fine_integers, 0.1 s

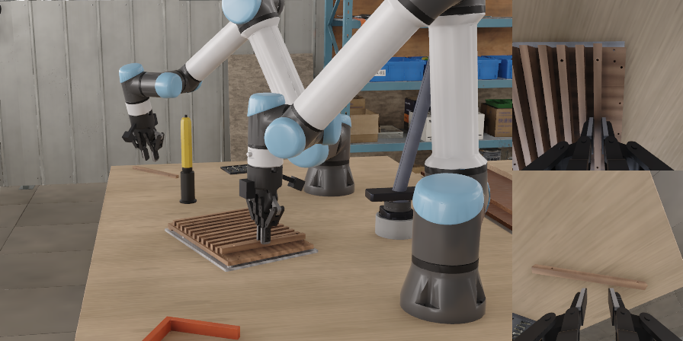R 577 -719 67, -17 -22 -96, 79 -61 0, 30. L 338 107 57, 2 0 -100, -36 93 -1, 9. Camera 569 1569 539, -14 -96 -23, -99 15 0
57717,-71935,6737,26811,13240,-3828,2993,33770,10735,5705,-5772,30670,-44,859

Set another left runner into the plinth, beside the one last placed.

57720,-71928,6740,26811,13240,-3828,2993,33758,10740,5704,-5892,30569,-111,11
